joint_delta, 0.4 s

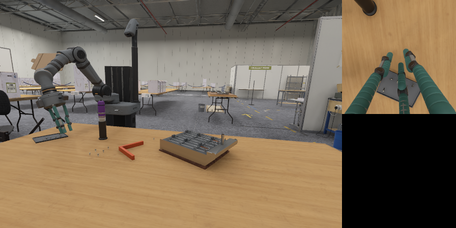R joints -10 24 32 103 8 62 7, 577 36 820, 1 34 -94, 81 54 21, 34. Torso joints 631. Base. Camera 1300 749 1086, -96 -18 -19, -19 98 2

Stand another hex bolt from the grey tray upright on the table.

R458542456540369440738500
